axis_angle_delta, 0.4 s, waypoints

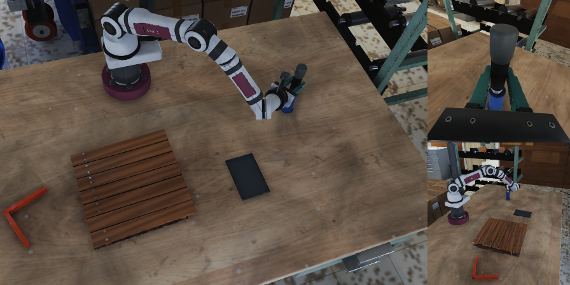R 257 529 135, -51 79 -34, 84 54 0, 29. Camera 1003 -117 1210, -47 24 -85, 32 94 8

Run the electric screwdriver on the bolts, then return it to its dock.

position: 0.1 0.0 -0.6; rotation: -0.35 -0.89 0.28 0.1; gripper: 0.0
